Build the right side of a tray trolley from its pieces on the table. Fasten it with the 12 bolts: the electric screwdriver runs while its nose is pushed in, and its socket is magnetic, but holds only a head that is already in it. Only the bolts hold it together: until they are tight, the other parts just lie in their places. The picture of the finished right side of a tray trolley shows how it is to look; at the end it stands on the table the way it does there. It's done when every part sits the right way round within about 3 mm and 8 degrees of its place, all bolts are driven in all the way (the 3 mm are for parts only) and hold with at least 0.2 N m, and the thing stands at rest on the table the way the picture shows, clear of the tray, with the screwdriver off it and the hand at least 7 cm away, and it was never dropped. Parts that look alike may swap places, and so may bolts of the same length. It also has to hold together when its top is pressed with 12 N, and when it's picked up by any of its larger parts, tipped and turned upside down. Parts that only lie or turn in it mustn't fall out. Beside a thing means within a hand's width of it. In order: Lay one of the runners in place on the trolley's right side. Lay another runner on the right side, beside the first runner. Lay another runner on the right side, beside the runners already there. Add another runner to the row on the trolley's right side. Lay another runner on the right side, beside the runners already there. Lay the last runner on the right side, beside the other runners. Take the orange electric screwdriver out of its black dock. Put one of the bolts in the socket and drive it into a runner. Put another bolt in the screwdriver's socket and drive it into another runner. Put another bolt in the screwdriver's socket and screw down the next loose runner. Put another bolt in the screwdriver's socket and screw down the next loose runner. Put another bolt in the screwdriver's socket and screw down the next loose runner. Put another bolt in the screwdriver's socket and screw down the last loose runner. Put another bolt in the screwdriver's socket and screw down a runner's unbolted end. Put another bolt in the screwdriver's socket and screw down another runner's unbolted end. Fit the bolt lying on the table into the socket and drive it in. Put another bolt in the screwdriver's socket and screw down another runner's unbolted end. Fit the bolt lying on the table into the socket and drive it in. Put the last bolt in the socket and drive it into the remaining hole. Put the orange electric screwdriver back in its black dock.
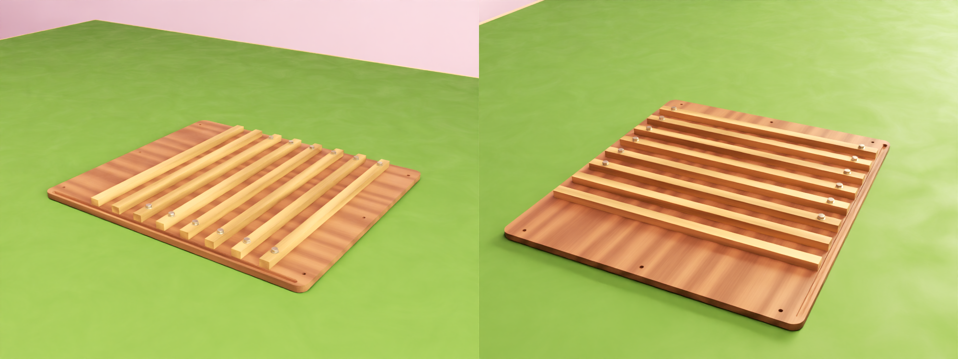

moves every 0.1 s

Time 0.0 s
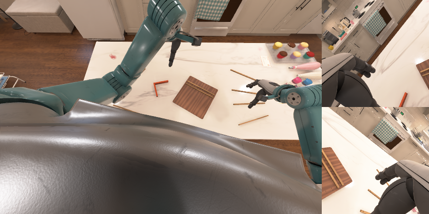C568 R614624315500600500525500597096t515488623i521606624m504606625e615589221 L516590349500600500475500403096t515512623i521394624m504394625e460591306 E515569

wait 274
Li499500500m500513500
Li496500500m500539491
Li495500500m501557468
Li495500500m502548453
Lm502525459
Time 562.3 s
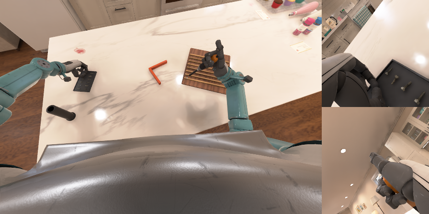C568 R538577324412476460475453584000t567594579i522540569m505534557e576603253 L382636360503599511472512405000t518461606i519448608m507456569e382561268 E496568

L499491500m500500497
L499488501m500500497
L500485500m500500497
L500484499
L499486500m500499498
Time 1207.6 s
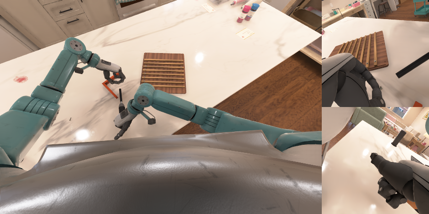C568 R461629275500598482404495472000t565595579i522538560m505536557e551597275 L444623335510594468404500470000t518461606i519449608m506455563e404579277 E496568

R498506514508500483500e480478526
R498504513506500489500e486482520
R498502511503500494500e492487514
R499501509
R498500506e499493508 Li501505497
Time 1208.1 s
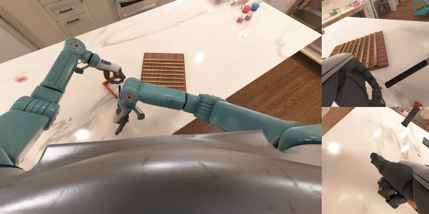C568 R461631282519598489405516472000t565595579i522538560m505536557e544589285 L444623335510594468404500470000t518461606i519449608m506455563e404579277 E496568

R499500503
hold
R500499500
hold
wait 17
L500500500500500501500
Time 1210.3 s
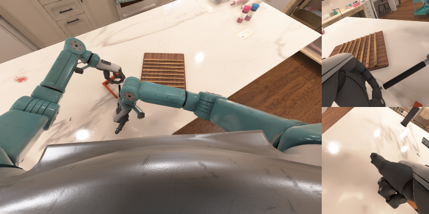C568 R461631283519598489405515472000t565595579i522538560m505536557e544587286 L444623335510594468404500470000t518461606i519449608m506455563e404579277 E496568

L501501500499500504500
L502501500498500508500
L502502500497501510500
L502502500497501510500
L502502499497501510500
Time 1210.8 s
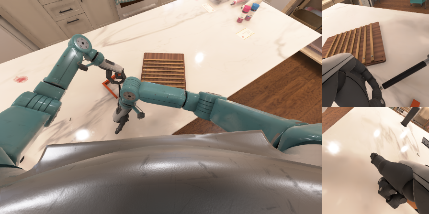C568 R461631283519598489405515472000t565595579i522538560m505536557e544587286 L445624335495593464405484472000t518461606i519449608m506455563e405577279 E496568

L502501499498501510500
L501501499
L501500499499500502500
L500500498
Lt500494496
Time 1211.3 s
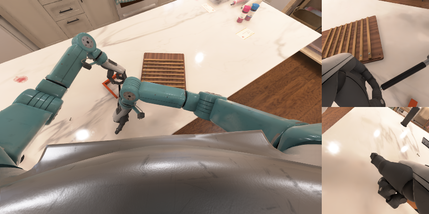C568 R461631283519598489405515472000t565595579i522538560m505536557e544587286 L445624334488592462407477473000t518461606i519449608m506455563e407577281 E496568

L500499499
hold
L499498499501500499500
L499498499501500498500
L500500499501500498500
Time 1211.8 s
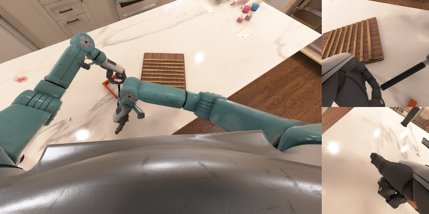C568 R461631283519598490405515472000t565595579i522538560m505536557e544587286 L445624334490592463406479472000t517461606i519449608m506455563e406577280 E496568

L501502500500500498500
L501502500500500500500
L502502500499500503500
L502502499499500505500
L502502499499501505500
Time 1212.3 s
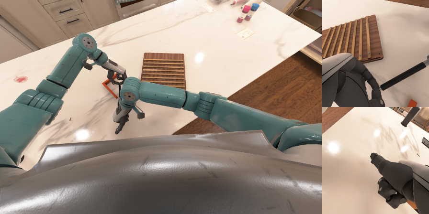C568 R461631283519598489405515472000t565595579i522538560m505536557e544587286 L445625334486592462407475472000t517461606i519449608m506455563e407577281 E496568

L501500500499501504500
L500499500499500503500
L499498499501499496500
L498498499503499490500
L498499499503499492500
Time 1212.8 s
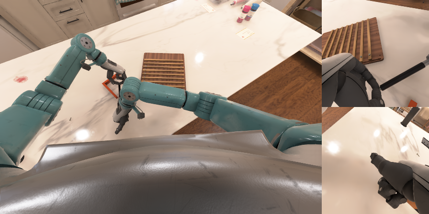C568 R461631283519598490405515472000t565595579i522538560m505536557e544587286 L445624334492593464406480472000t517461606i519449608m506455563e406577280 E496568

hold
L500501500500500499500
hold
L500500500
hold
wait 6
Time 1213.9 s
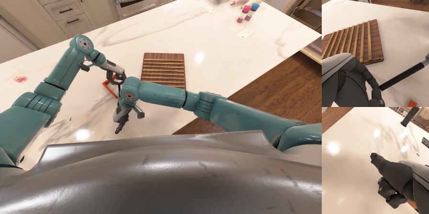C568 R461631283519598489405515472000t565595579i522538560m505536557e544587286 L445625333493593464406482472000t517461606i519449608m506455563e405578279 E496568

Lt501496498i501504498
Lt500498499i500502499
Lt500501500i500499500
hold
Lt500502500i500498500
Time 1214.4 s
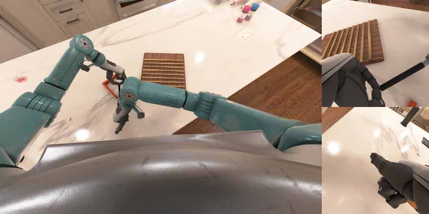C568 R461631283519598489405515472000t565595579i522538560m505536557e544587286 L445625333493593464406482471000t517462606i519448608m506455563e405578279 E496568

Lt500503500i500497500
Lt500505501i499494500m500500501
Lt500503500i499493500m500501505
Lt500501500i499495500m500500506
Lm500500506
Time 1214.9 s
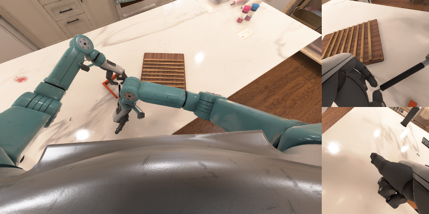C568 R461631283519598489405515472000t565595579i522538560m505536557e544587286 L445624333493593464406482471003t517466606i518441608m506456568e405578279 E496568

Lm500501506
hold
Lm500501504
hold
hold
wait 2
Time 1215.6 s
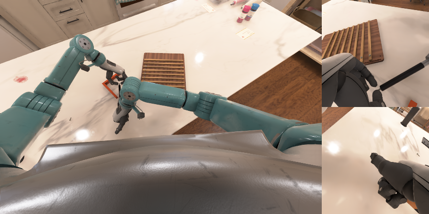C568 R461631283519598489405515472000t565595579i522538560m505536557e544587286 L445625333493593464406482471002t517466606i518440608m506457574e405578279 E496568

hold
hold
hold
hold
hold
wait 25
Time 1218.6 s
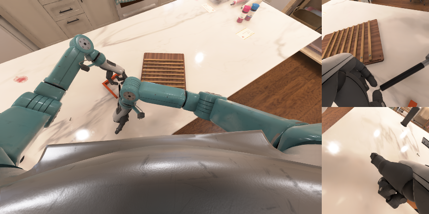C568 R461631283519598489405515472000t565595579i522538560m505536557e544587286 L445625333493593464406482471002t517466606i518440608m506457574e405578279 E496568

hold
hold
hold
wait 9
R500499497e502498502
R501499494e504497505
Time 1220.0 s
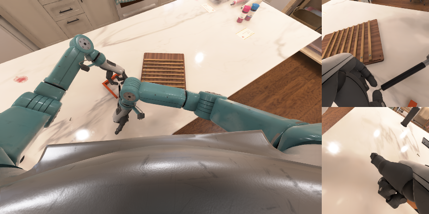C568 R461631282519598489405515472000t565595579i522538560m505536557e544587287 L445625334493593464406482471002t517466606i518440608m506457574e405578279 E496568

R503499490e505496507
R503497488500500501500e507495508
R504494487498502502500e510496507 L498500499
R506490489495505504500 L494500496501500500500
R508484495491508506500 L486500490503501500500
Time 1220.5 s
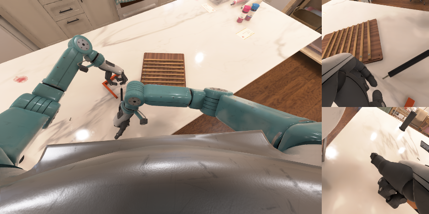C568 R463629276516598485404512475000t565595579i522538560m505536557e549586289 L444625333493593464406482471002t517466606i518440608m506457574e404578278 E496568

R508477502488511509500 L477501483504502499500
R510471511485515511500 L468501477505502498500
R512468517482517512500 L461501473506502498500
R513466523480518512500 L457501471507502499500
R513465527480518513500 L456501471507502499500
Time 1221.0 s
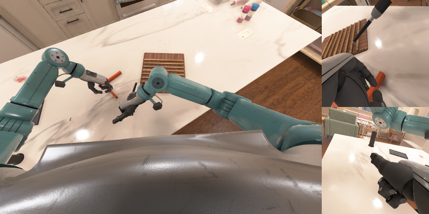C568 R468613282488589456401488503000t565595579i522538560m505536557e565589287 L426625321494597475405487473002t517466606i518440608m506457574e389578261 E496568

R516466531481518513500e526507487 L457502471507502498500e469484459
R519468534482518512500 L458502470507502498500
R520469536483517511500 L457501470507502498500
R521471537483516511500 L457501471507502498500
R523473538484515511500 L457502471507502498500
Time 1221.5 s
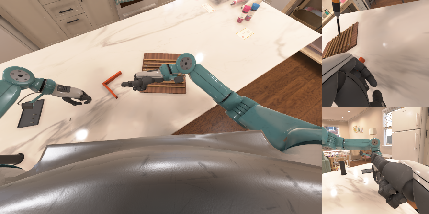C568 R478593301450560438414473544000t565595579i522538560m505536557e577592281 L400626304498600490403495476002t517466606i518440608m506457574e374567239 E496568

R524476539485515511500 L459502471507502498500
R525478539485515510500 L463501475506502499500
R526480540485514509500 L470501480505502499500
R528483541486513509500 L480501485
R529485540487513509500 L487501491501501500500
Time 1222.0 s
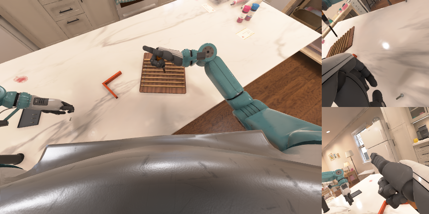C568 R490582321427534441432475569000t565595579i522538560m505536557e583592278 L385627294500600500402500478002t517466606i518440608m506457574e369556227 E496568

R530487539487513508500 L494501496
R531488539487512508500
R532490538488512508500
R531491537489512508500
R530494536489511508500
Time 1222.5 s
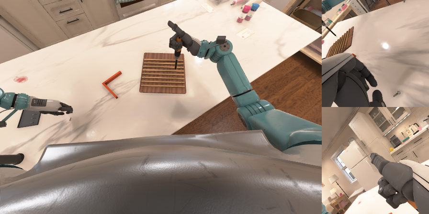C568 R506575342411508455454485588000t565595579i522538560m505536556e586591278 L383627293500600500402500479002t517466606i518440608m506457574e369556226 E496568

R529496534489510507500
R525500528491508505500
R519502520494507504500
R511505512496504502500
R505507506498502501500
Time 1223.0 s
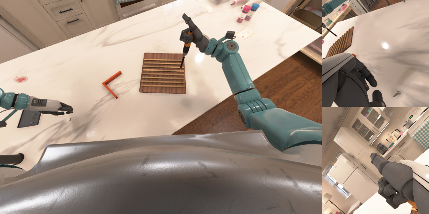C568 R518575356406493467468495594000t565595579i522538560m505536556e586590279 L383627293500600500402500479002t517466606i518440608m506457574e369556226 E496568

R502505503500501500500
R501503501
R500501500
R500500499500500499500
hold
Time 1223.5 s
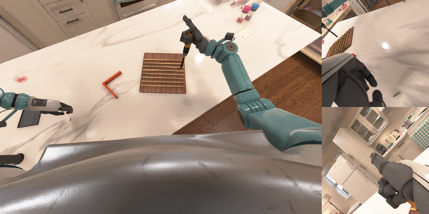C568 R519577357406492468468495595000t565595579i522538560m505536556e585590279 L383627293500600500402500479002t517466606i518440608m506457574e369556226 E496568

hold
hold
hold
hold
hold
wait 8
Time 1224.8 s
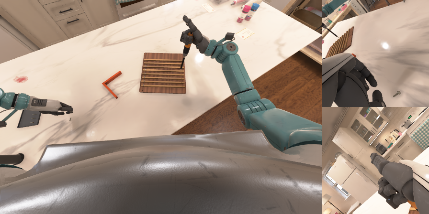C568 R519577357406493468468495595000t565595579i522538560m505536556e586590279 L383627293500600500402500479002t517466606i518440608m506457574e369556226 E496568

hold
hold
hold
hold
hold
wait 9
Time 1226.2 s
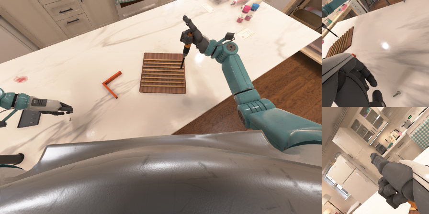C568 R519577357406493468468495595000t565595579i522538560m505536556e586590279 L383627293500600500402500479002t517466606i518440608m506457574e369556226 E496568

R501501501
R503502501
R504502500
R503502500
R502502500
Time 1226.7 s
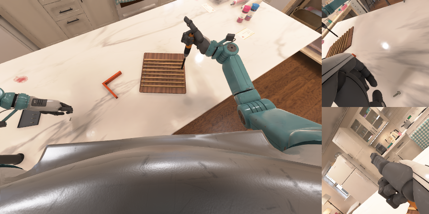C568 R520578357406493468468495595000t565595579i522538560m505536556e586590279 L383627293500600500402500479002t517466606i518440608m506457574e369556226 E496568

R500501500
R500501500
R500502500
R500502499
hold
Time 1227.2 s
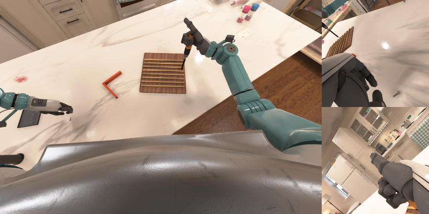C568 R520579357406492468468495595000t565595579i522538560m505536556e585590279 L383627293500600500402500479002t517466606i518440608m506457574e369556226 E496568

R500501500
hold
hold
R500500500
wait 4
R500502500
R500503500
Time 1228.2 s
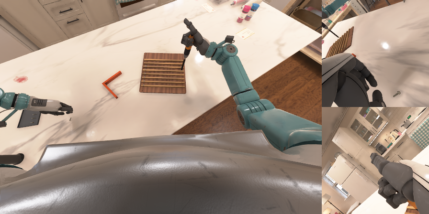C568 R520580357406493468468495595000t565595579i522538560m505536556e585591279 L383627293500600500402500479002t517466606i518440608m506457574e369556226 E496568

R500503500
R500502500
R500502500
R500502500
R500503500
R499504500
